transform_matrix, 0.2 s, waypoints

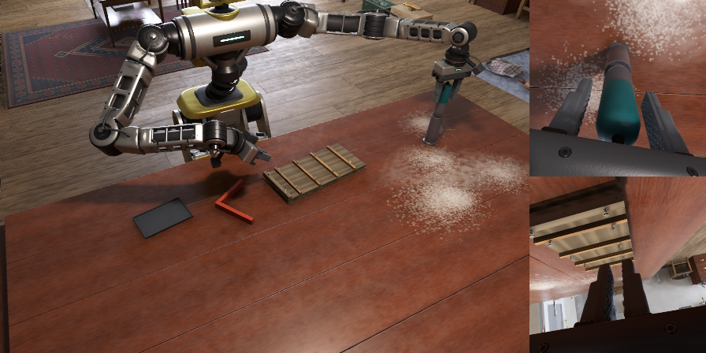R 340 -4 112, -11 74 -66, -99 -12 3, 11. L 394 622 183, 0 0 -100, -16 -99 0, 52. Base. Camera 1241 -427 880, -69 32 -65, 43 90 -1
right matrix: 0.058 -0.992 -0.112 0.340 -0.658 -0.122 0.743 -0.004 -0.751 0.031 -0.660 0.112; gripper: 0.011
left matrix: 0.988 -0.155 0.004 0.394 -0.155 -0.988 0.002 0.622 0.004 -0.003 -1.000 0.183; gripper: 0.052
base: 0.000 0.000 0.000

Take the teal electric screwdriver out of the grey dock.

right matrix: 0.058 -0.992 -0.111 0.340 -0.658 -0.122 0.743 -0.004 -0.751 0.030 -0.660 0.112
left matrix: 0.988 -0.155 0.004 0.394 -0.155 -0.988 0.002 0.621 0.003 -0.003 -1.000 0.175
